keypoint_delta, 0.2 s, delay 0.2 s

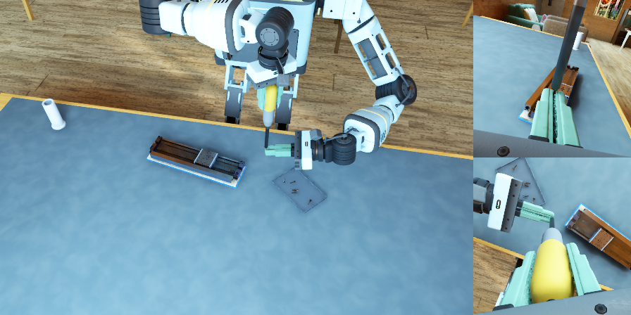R 77 691 772, 0 100 0, -90 -1 -44, 34. L 87 878 769, -98 14 11, 11 0 99, 2. Base. Camera 1013, -1 76 65, 100 1 0

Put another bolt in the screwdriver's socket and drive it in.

R500500500465500494536501511 L501499501500500494501500503 B500500500
